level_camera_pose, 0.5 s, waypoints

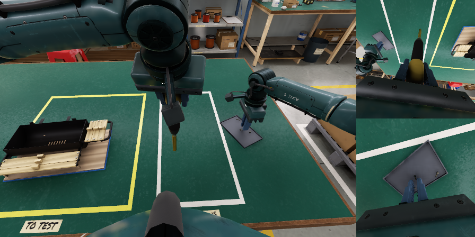R 264 502 459, 3 100 -1, -6 1 100, 10. L -9 235 291, 5 90 43, -99 0 13, 35. Base. Camera 533, 0 71 71, 100 0 0
R566625365503600499494501600010 L498559323505590543401500513035 B500500500

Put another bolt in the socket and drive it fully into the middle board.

R566630365503600500499500600011 L498558323505590543401500513000
